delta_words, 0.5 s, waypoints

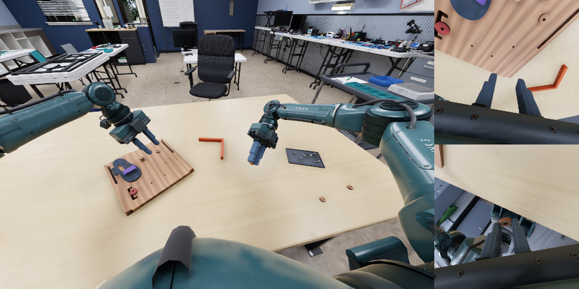R 129 380 343, -42 53 -74, 74 67 6, 19. L -234 352 382, 40 92 2, 37 -18 91, 34. Base. Head -12 42. Camera 495, 0 67 75, 100 0 0

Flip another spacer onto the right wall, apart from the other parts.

R left 45 up 33 near 16 tipaway 1 cw 1 tipleft 37 close 19 L right 69 up 28 near 36 tipnear 3 ccw 6 tipright 21 B500500500
